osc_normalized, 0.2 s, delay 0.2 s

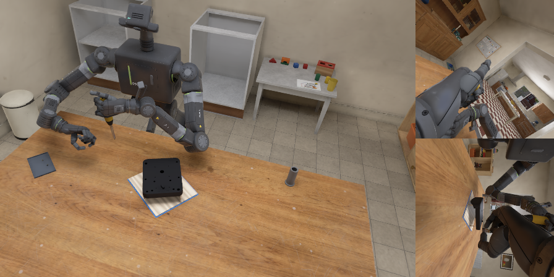R 436 -122 137, 50 64 -58, -69 70 18, 4, tips 18 34 107, 18 61 108, 6 43 74, -10 41 66, -21 39 59. L 399 -71 405, -16 -98 7, -98 15 -12, 0, tips 67 -94 79, 21 -34 68, 6 -30 60, -11 -25 55, -29 -43 71. Base. Camera 1317 624 1126, -75 -17 -65, -27 96 7

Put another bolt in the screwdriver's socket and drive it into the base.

[0.045, 0.045, -0.038, -0.138, 0.213, -0.154, 0.93, 0.000, 0.000, 0.000, 0.000, 0.000, 0.000, 0.000, 0.000, 0.000, 0.000, 0.000, 0.000, 0.000, 0.000, 0.000, -0.055, 0.201, -0.076, -0.018, -0.025, -0.056, 0.99, 0.000, 0.000, 0.000, 0.000, 0.000, 0.000, 0.000, 0.000, 0.000, 0.000, 0.000, 0.000, 0.000, 0.000, 0.000, 0.000, 0.000, 0.000]
